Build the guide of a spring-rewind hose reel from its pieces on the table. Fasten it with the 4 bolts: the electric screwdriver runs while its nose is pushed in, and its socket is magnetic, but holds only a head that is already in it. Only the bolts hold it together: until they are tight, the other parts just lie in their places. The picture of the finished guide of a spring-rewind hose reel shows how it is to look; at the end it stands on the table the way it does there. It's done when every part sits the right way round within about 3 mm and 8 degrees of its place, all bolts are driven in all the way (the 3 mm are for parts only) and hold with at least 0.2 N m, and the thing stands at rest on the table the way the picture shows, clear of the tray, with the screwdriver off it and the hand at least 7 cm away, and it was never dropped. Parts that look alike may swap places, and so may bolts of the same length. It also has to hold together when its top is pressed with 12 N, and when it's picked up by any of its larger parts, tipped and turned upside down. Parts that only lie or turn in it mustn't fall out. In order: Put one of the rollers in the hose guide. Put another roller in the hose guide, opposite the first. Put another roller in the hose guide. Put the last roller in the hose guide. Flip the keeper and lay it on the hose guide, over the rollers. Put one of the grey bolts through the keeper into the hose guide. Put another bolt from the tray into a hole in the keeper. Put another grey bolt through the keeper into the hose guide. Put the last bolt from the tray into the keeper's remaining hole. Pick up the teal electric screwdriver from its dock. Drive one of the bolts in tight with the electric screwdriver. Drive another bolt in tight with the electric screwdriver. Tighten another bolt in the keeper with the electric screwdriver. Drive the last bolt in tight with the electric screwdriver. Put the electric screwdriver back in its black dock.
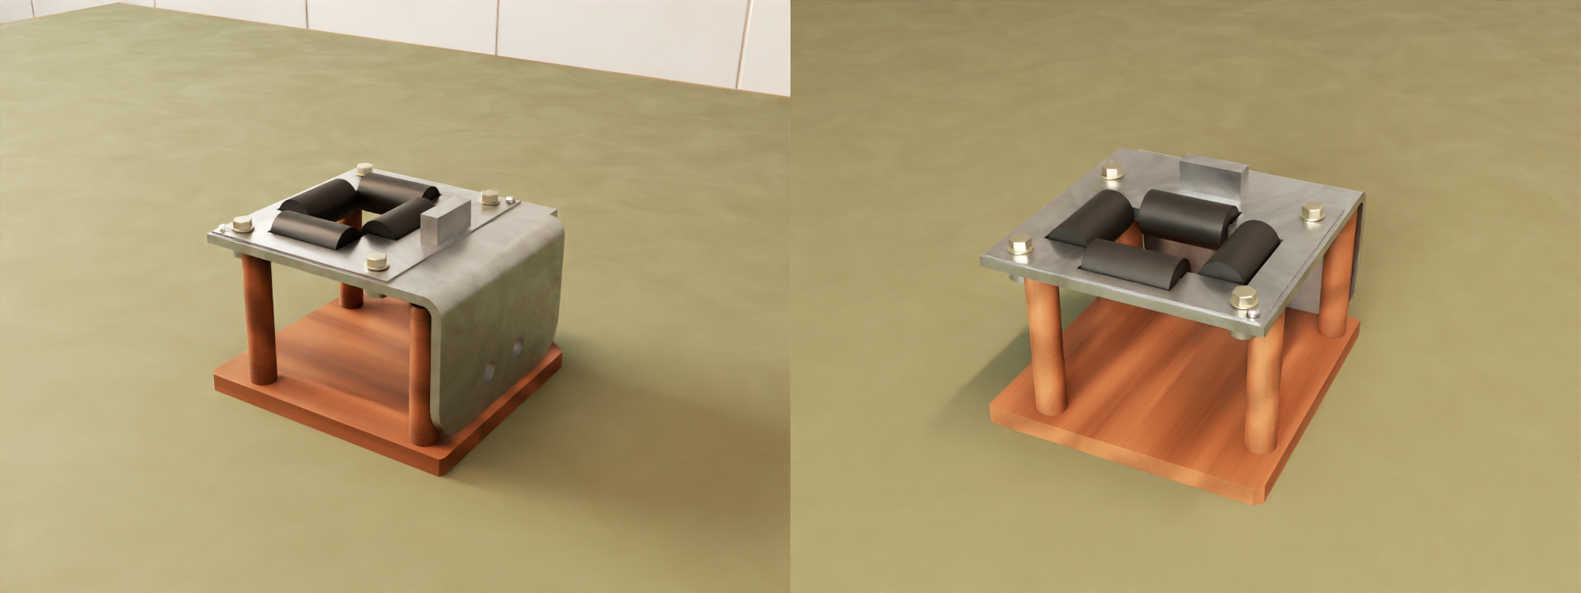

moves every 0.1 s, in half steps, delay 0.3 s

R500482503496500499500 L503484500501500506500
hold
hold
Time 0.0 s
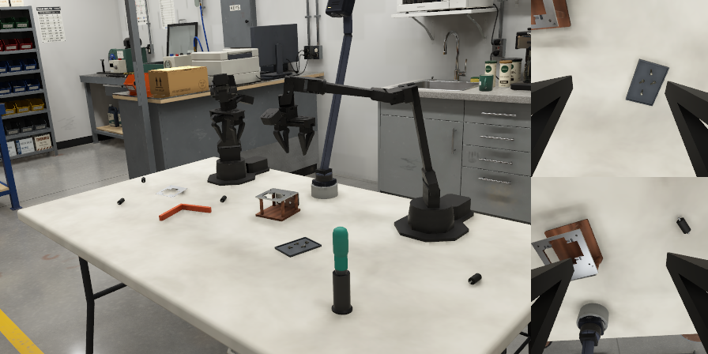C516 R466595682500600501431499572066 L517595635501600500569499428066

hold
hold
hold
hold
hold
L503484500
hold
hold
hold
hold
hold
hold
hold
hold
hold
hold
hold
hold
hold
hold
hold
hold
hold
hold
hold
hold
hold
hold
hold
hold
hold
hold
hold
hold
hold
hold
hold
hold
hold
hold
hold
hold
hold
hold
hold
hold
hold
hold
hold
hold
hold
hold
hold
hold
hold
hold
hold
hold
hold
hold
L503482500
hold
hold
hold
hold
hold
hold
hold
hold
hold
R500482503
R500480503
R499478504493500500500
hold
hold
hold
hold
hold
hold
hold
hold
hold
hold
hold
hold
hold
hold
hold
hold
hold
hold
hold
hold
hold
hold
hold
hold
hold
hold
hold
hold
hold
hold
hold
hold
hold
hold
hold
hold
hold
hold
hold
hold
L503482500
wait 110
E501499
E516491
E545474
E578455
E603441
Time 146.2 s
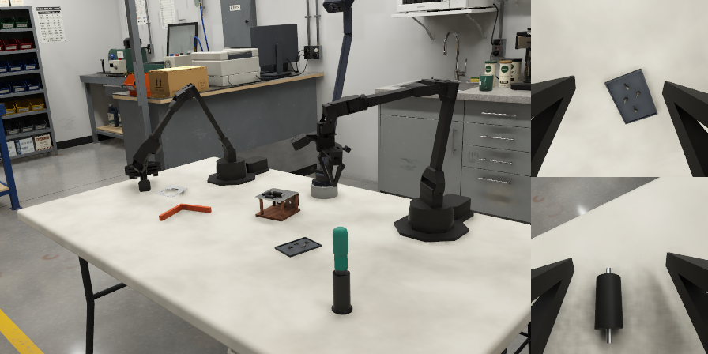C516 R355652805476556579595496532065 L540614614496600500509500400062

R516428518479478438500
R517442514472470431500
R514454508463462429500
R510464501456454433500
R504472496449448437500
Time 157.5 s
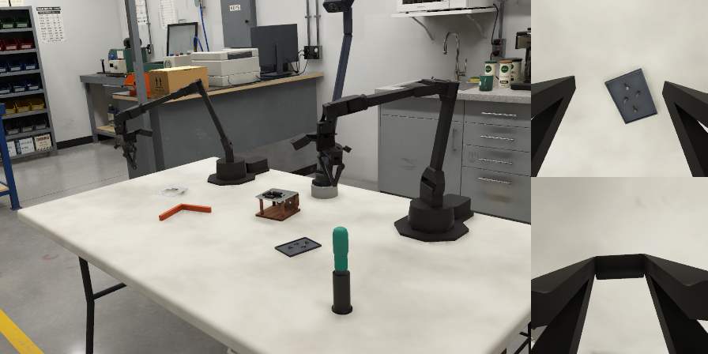C516 R351634791509599512477491597032 L540614614496600500509500400062

R506422373500512511500
R511442367499512510500
R515460362499512510500
R524472357499514510500
R534478352499514510500
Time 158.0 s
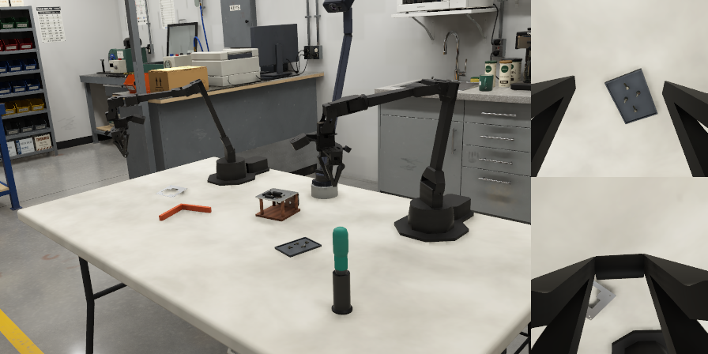C516 R350616769505599513487488598032 L540614614496600500509500400062

R542482349496512510500
R550482349496512510500
R558484353496512510500
R563484359496512510500
R572484364495512509500
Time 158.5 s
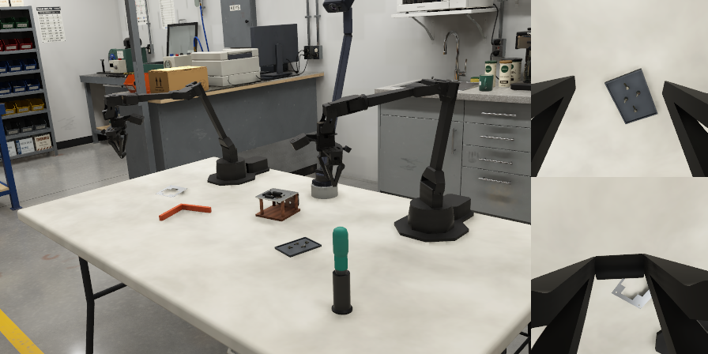C516 R355612742501599512498488599032 L540614614496600500509500400062

R581484369495512509500
R589482375493512507500
R596482379493512507500
R599482385494512506500
R601484389494512506500
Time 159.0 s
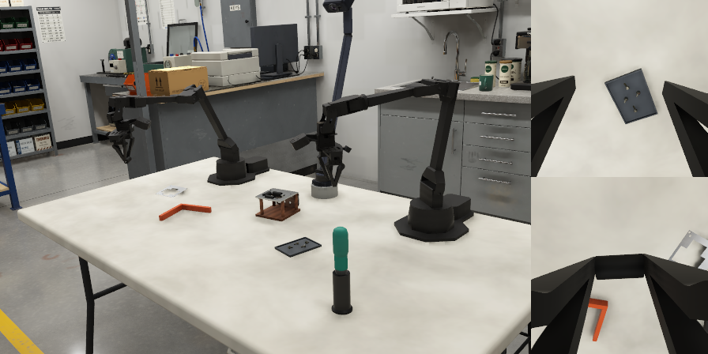C516 R367611715497599511509490599032 L540614614496600500509500400062

R604488394493512504500
R608490399492512506500
R617492404492512506500
R625490410492510506500
R631494415492510503500
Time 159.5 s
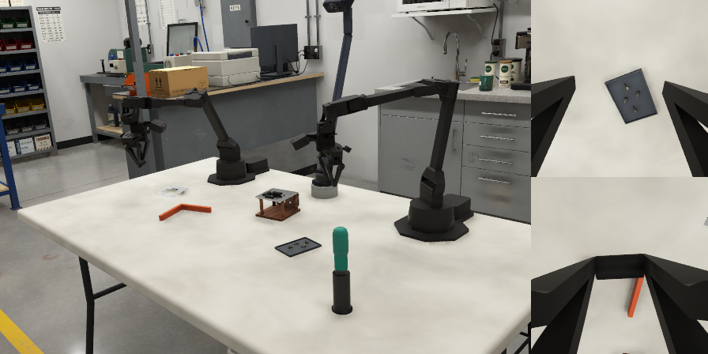C516 R386610694495599509519493598032 L540614614496600500509500400062

R634500421492510503500
R639502430492512503500
R642500439492512503500
R643498443490510502500
R644498444490510502500
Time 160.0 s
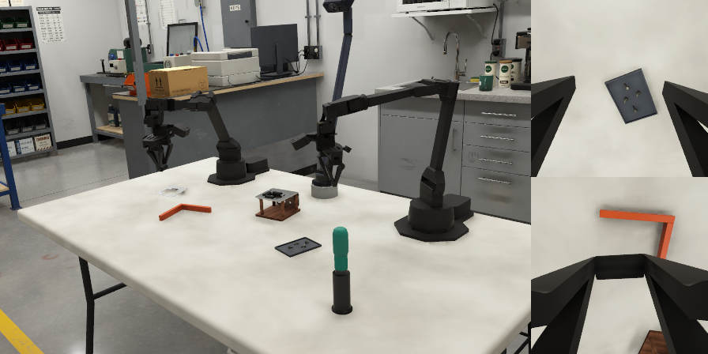C516 R409611677493600505528497596032 L540614614496600500509500400062

R645498450490510502500
R648496456489510500500
R649496466490510499500
R652496474490510499500
R651504484490510499500
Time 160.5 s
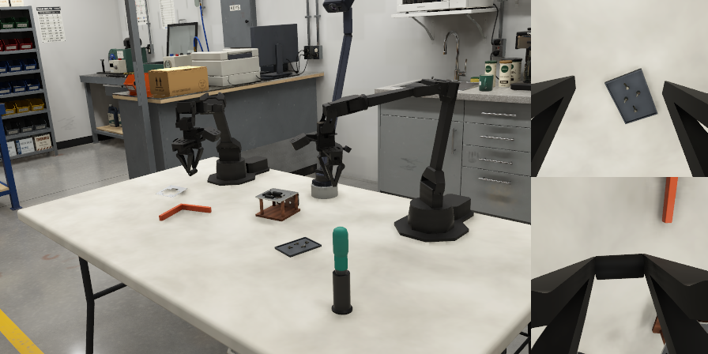C516 R436613666492600503537501593032 L540614614496600500509500400062

R648516492493510499500
R644526500493510499500
R643538507494508497500
R640544510494508497500
R640548512494508497500
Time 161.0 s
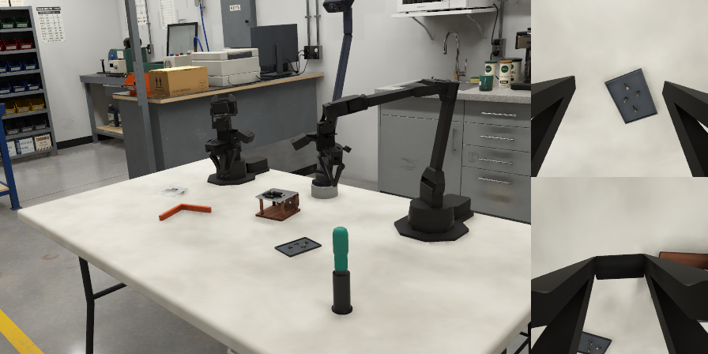C516 R464615661492600499545505589032 L540614614496600500509500400062

R635550518494508497500
R626552524494506497500
R607548525496504496500
R585542521497502497500
R557534513
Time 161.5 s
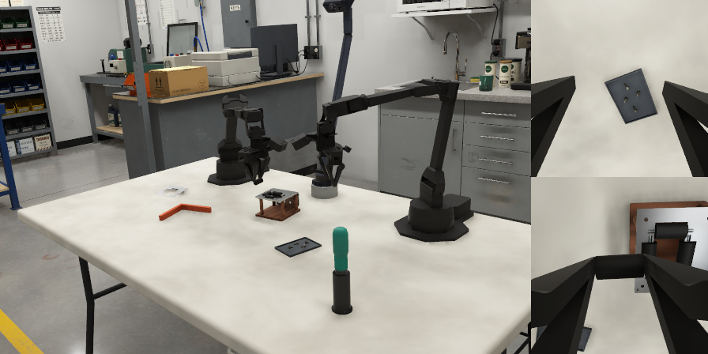C516 R490624663493600497552507585032 L540614614496600500509500400062

R534526508
R517514502
hold
hold
hold
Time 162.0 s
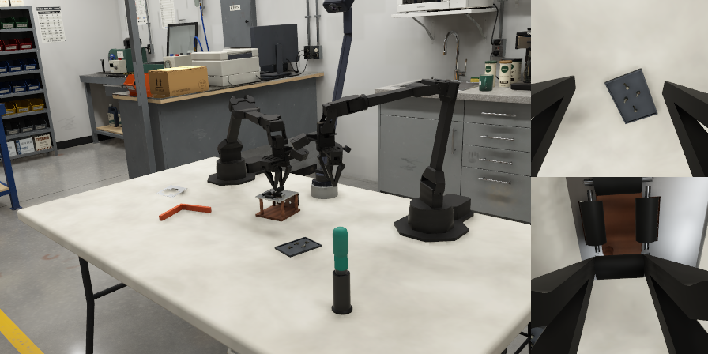C516 R505633666494600496554507584032 L540614614496600500509500400062

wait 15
R503496500
R500498497
R498502496497502500500
R497504494
R496508496
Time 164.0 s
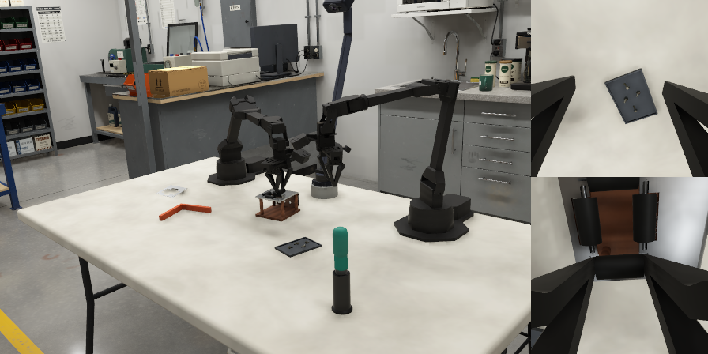C516 R506635666494600496554507584032 L540614614496600500509500400062

R496508496
R497502497497500500500
R498478496487500502500
R501458496479498502500
R503448494473498505500
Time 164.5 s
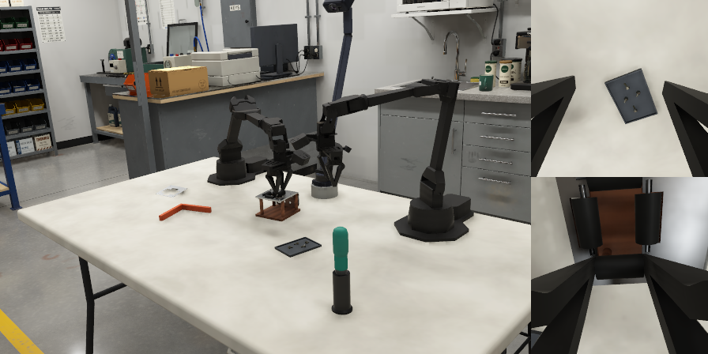C516 R506637666494600495554507584032 L540614614496600500509500400062

R504442493473498505500
R503444494
R503450494
R501470496491500497500
R498488496498500496500
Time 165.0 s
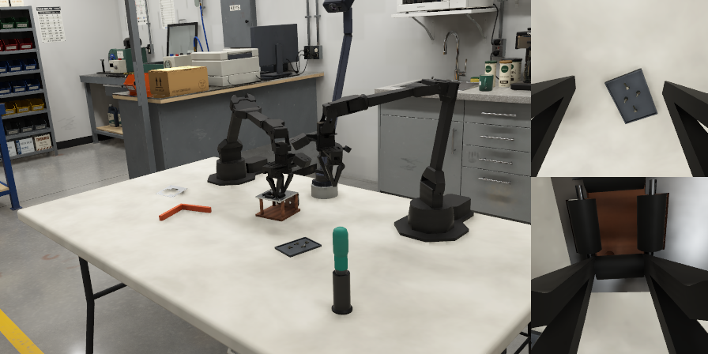C516 R506639666490599490553514584032 L540614614496600500509500400062

R498494496504502493500
R498498496510502490500
R500498494511502491500
R500498494511500491500
hold
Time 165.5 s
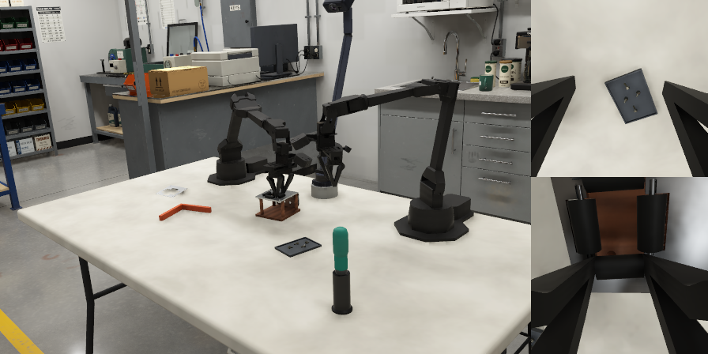C516 R506639666489599488553516584032 L540614614496600500509500400062

hold
R500494494
hold
hold
hold
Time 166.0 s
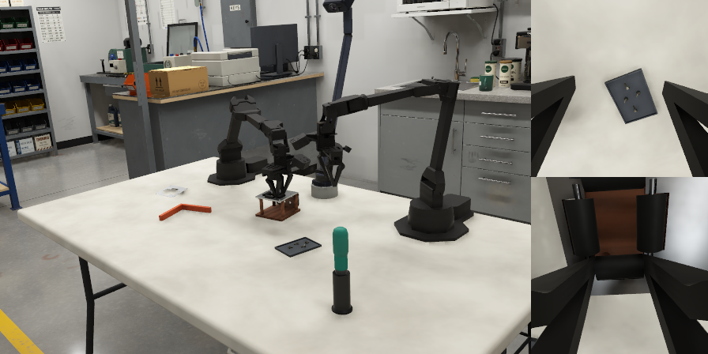C516 R506640666494600495553507584032 L540614614496600500509500400062

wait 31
R501492496497500497514
R501482496494500497508
R501470496
R503468497494500497500
R503464497
R503448497491500497500
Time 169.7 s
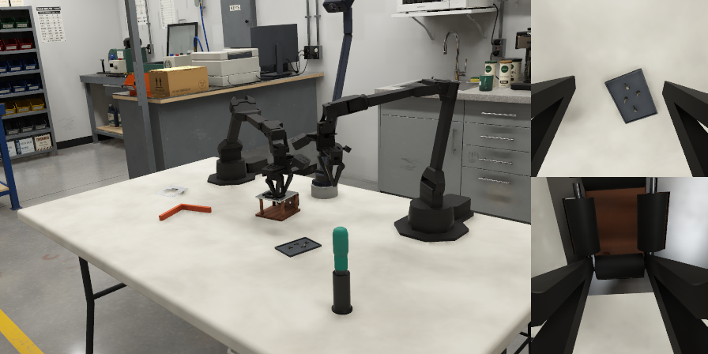C516 R506640666494600495553507584040 L540613614496600500509500400062

R501428496489500495500
R496416493487498496500
R486402489487498496507
R464394485487494496500
R440394484489490497500
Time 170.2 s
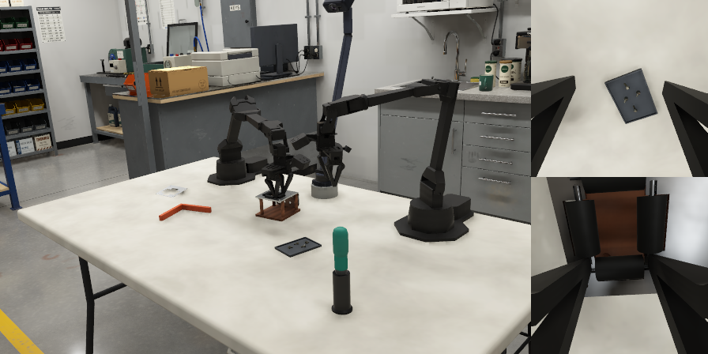C516 R506640666494600496553507584040 L540613614496600500509500400062

R411400486490484499500
R387408491493480502500
R368416496494476503500
R357424502496476502500
R349432510496474502500
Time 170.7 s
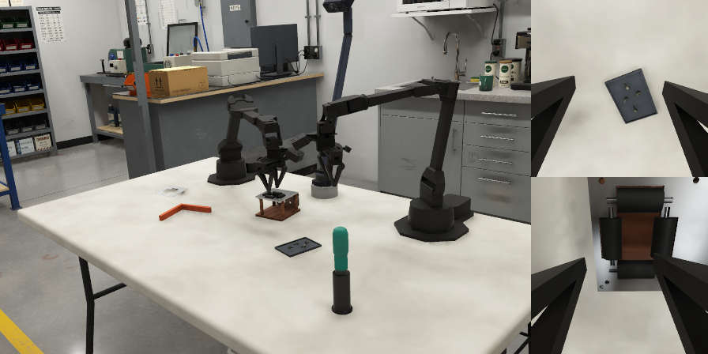C516 R499633665493600496548507587047 L540613614496600500509500400062

R346438519497474503500
R348446526497472503500
R351450532497472503500
R354452537497470503500
R358452541497470503500
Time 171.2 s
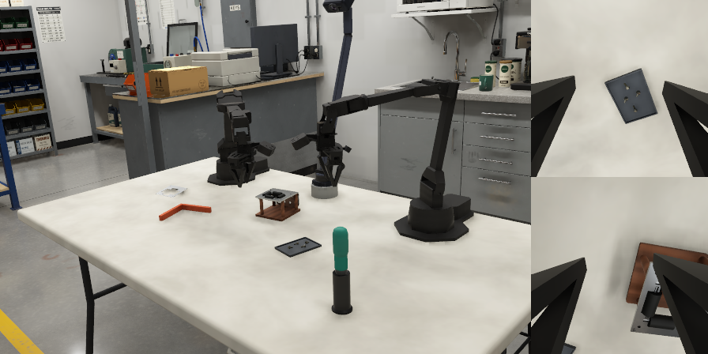C516 R473627666491600499530504595047 L540613614496600500509500400062

R362452551497470503500
R366452560499470501500
R370454569499470501500
R373458578499470501500
R377462585499470501500
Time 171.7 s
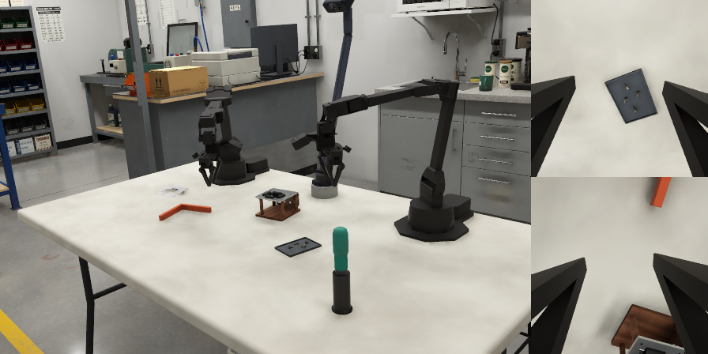C516 R445627673490599503508498600047 L540613614496600500509500400062

R382466592500470500500
R388468600500468500500
R393468606500468500500
R399466611500468500500
R405466617501466499500
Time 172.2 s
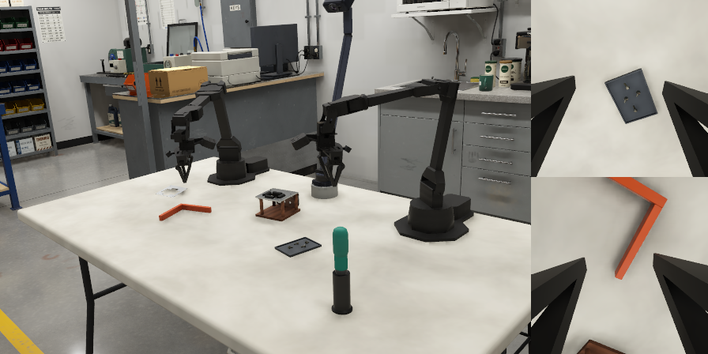C516 R424626686490599506488493599047 L540613614496600500509500400062

R414468622501466499500
R422470628501466499500
R434472633503466497500
R446476637501464496500
R458484637501464496500
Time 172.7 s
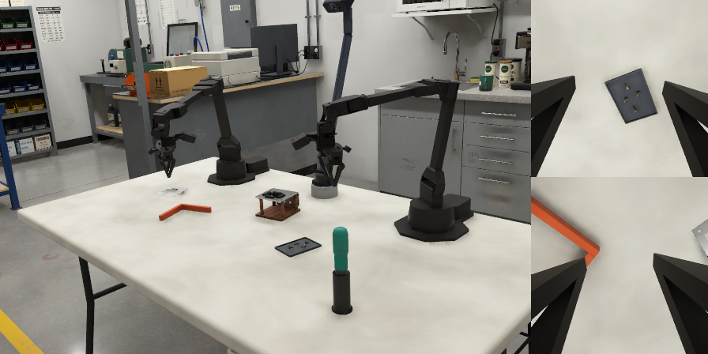C516 R402626709492599511461487591047 L540613614496600500509500400062

R468494635501464496500
R477508633501466496500
R485524632500466494500
R493540626500468494500
R498550617500468494500
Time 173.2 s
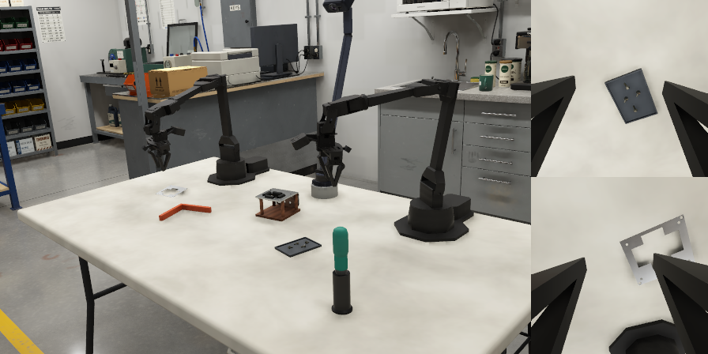C516 R392626735496599514437486577047 L540613614496600500509500400062

R505552602498472496500
R510546585497476497500
R510534562496482499500
R509520542496488502500
R505506524
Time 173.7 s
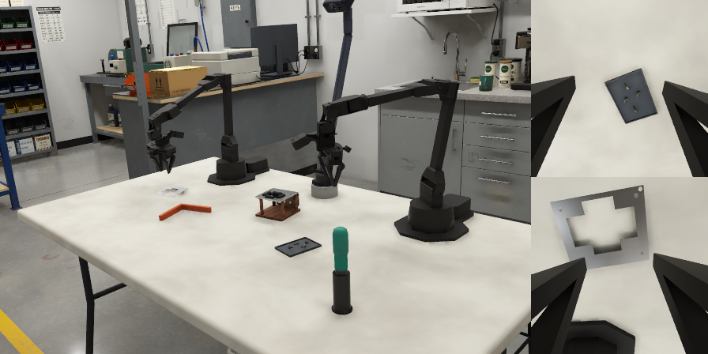C516 R391637759500599517420490559047 L540613614496600500509500400062

hold
R499488504497498506500
R496486502
hold
hold
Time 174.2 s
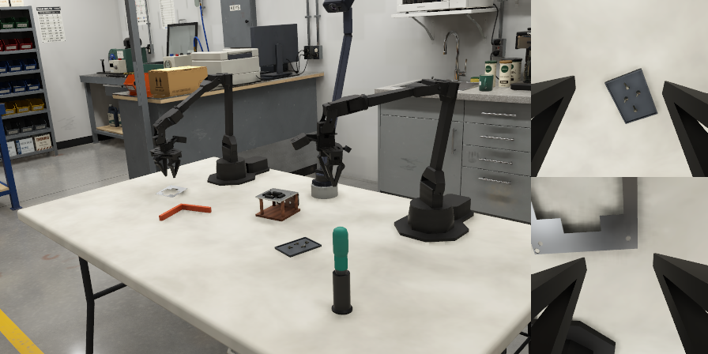C516 R394644768502599516415494552047 L540613614496600500509500400062

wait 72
R494486497497500506496
R493494493
R491506486497500503500
R485522478499500501506
R480540472
R472546468
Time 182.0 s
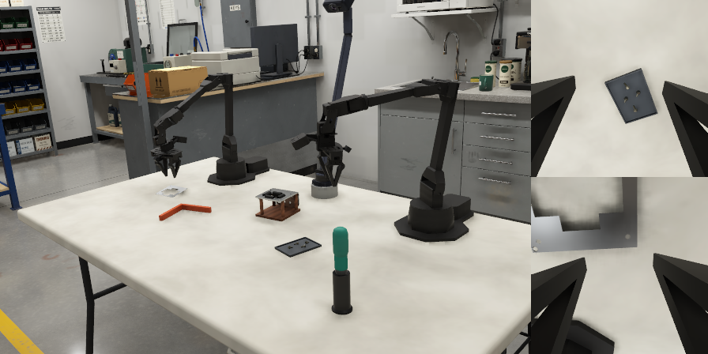C516 R394644768502599516415493552047 L540613614496600500509500400062

R471548470
R480542478499498501500
R491538486500498500500
R497528494
R500518497500500500500
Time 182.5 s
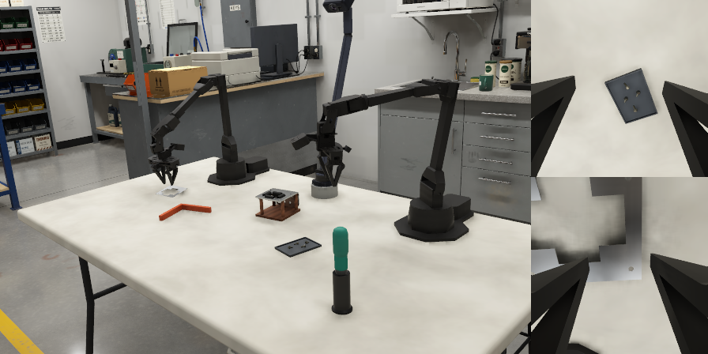C516 R391652764503599516415494552043 L540613614496600500509500400062

hold
hold
hold
R501502499500500500480
hold
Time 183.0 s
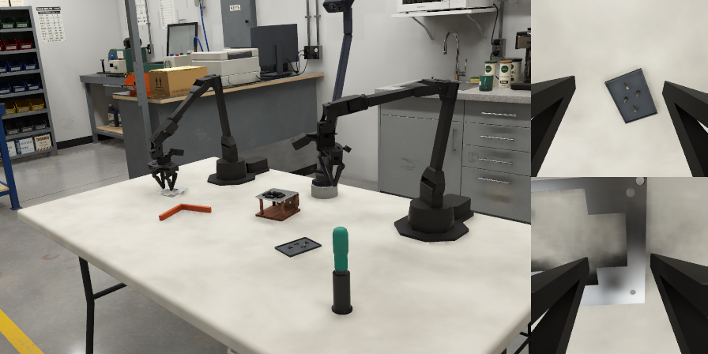C516 R390656763503599516415494552043 L540613614496600500509500400062

hold
hold
R500502500
hold
hold
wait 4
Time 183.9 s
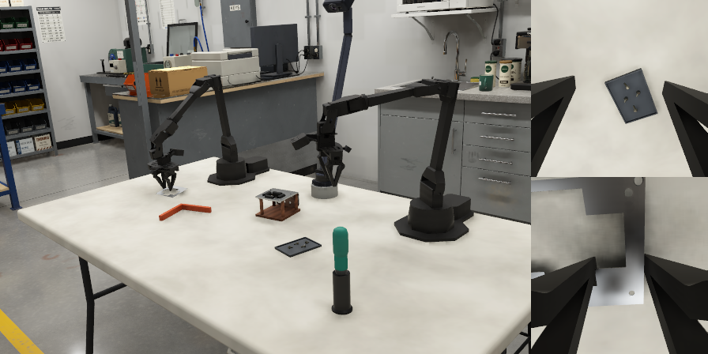C516 R390656763503599516415494552033 L540613614496600500509500400062

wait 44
R499496499499500501500
R494480497497500506500
R490464496496500507500
R489448495
R489432495
R487424493495502509500
R489426495
R490436496
R490448496
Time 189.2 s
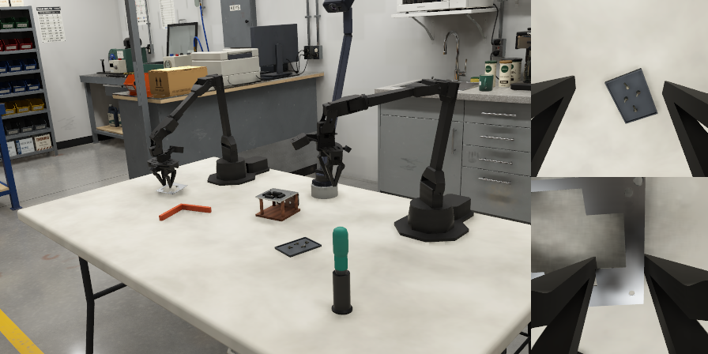C516 R391652763503599517415494552032 L540613614496600500509500400062

hold
hold
hold
hold
hold
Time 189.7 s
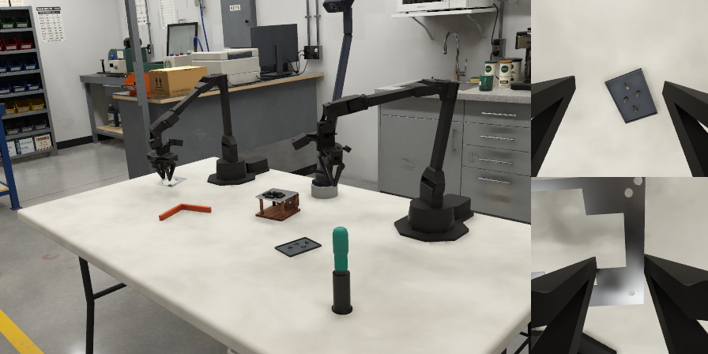C516 R391646763503599516415494552032 L540613614496600500509500400062

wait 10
R494482489496504504500
R500492477496510499500
R510494457491522495500
R521494434487534488500
R533490410484546482500
R544484390481556476500 L497490500
R551476377481560471500
